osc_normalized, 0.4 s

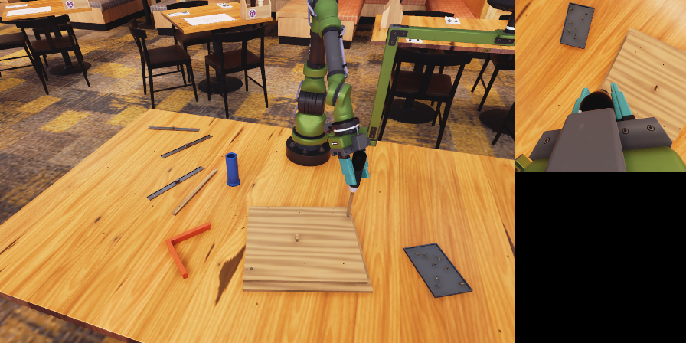R 323 184 172, 28 36 -89, 79 -61 0, 39. Camera 1059 164 720, -75 -26 -60, -31 95 -2

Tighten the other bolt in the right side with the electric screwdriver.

[-0.001, -0.002, -0.027, 0.000, 0.000, 0.000, 0.39]
